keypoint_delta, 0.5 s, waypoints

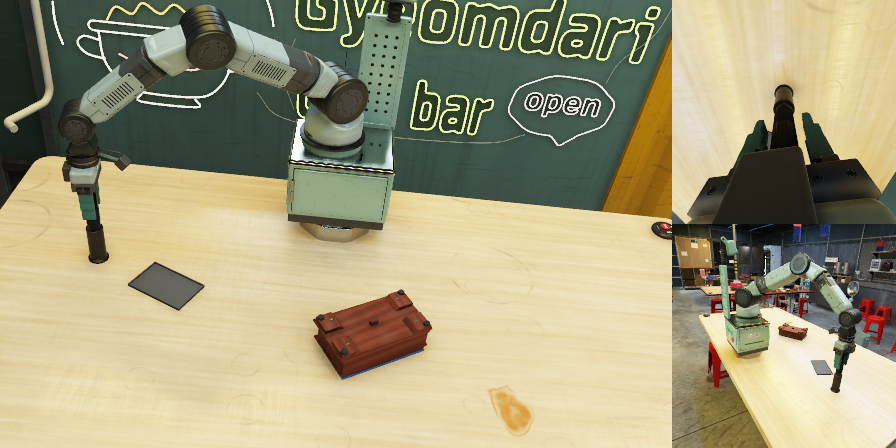R -469 1004 1293, 0 100 -1, -10 1 99, 50. Camera 1917, 6 61 79, 100 -9 0

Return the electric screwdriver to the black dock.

R498428500502500502502499502
